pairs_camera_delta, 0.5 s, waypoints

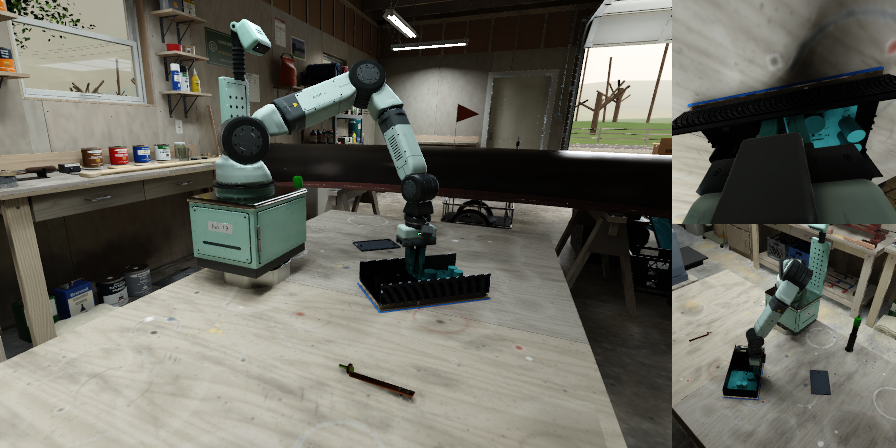R 215 122 1007, -1 96 26, 97 -6 24, 17. Camera 418, 1 -97 -26

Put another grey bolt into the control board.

position x=+1 y=-5 z=-2 rotation rx=+0.1 ry=+0.0 rz=+0.0 grip=-5
